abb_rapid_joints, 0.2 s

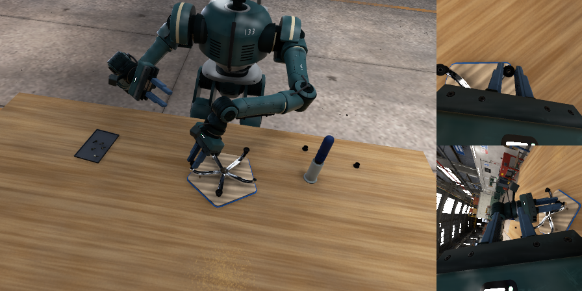R joints 36 36 -5 111 -89 62 36, 519 -158 269, 52 85 -11, 36 -34 -87, 32. L joints 81 10 -76 69 -106 69 7, 599 -54 89, 31 -38 -87, -77 -64 1, 22. Torso joints 256. Base. Camera 1185 67 808, -68 -5 -73, -15 99 6
T_ROB_R: MoveAbsJ [36.0,36.2,-5.5,111.3,-89.3,61.7,35.9], vmax, fine, tool0;
T_ROB_R: g_MoveTo 32.0;
T_ROB_L: MoveAbsJ [81.1,10.1,-75.5,69.3,-106.3,69.1,7.4], vmax, fine, tool0;
T_ROB_L: g_MoveTo 21.9;
Set_torso [256.0];
Set_base [0.0,0.0,0.0];

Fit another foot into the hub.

T_ROB_L: MoveAbsJ [80.9,9.0,-75.8,67.4,-106.6,68.3,6.7], vmax, fine, tool0;
T_ROB_L: g_MoveTo 19.3;
Set_base [-0.1,0.2,0.0];
